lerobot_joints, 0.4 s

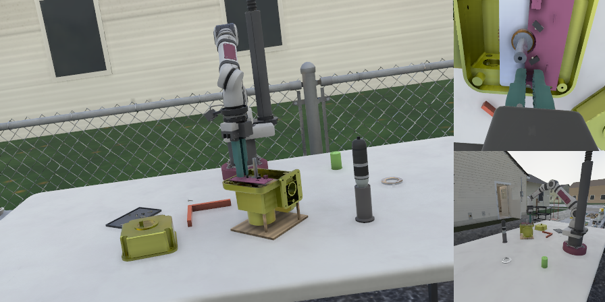R joints 2 40 78 -21 73 -69, 476 -15 913, -1 -1 -100, 73 -68 0, 8. Camera 1689 -28 1258, -97 -2 -23, 2 99 -14
{"j1.pos": 1.6, "j2.pos": 39.7, "j3.pos": 78.3, "j4.pos": -20.9, "j5.pos": 72.9, "j6.pos": -68.7, "grip.pos": 9}

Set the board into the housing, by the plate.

{"j1.pos": 1.6, "j2.pos": 40.1, "j3.pos": 78.9, "j4.pos": -20.4, "j5.pos": 71.6, "j6.pos": -68.3, "grip.pos": 0}
